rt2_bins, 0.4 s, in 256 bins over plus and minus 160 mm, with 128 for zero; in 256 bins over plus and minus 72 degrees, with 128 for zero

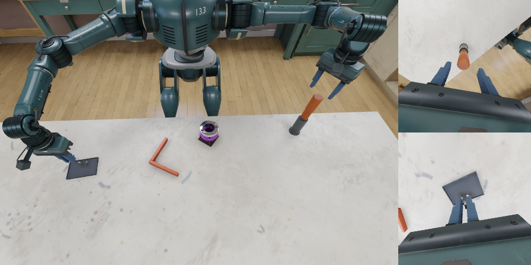R 555 -438 85, -1 6 -100, -4 -100 -6, 11. L 399 473 255, 0 0 -100, -82 -58 0, 61. Base. Camera 882 43 724, -56 0 -83, 2 100 -1

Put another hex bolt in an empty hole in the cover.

0 111 197 132 135 124 169 255 128 128 128 128 128 128 113 128 128 128
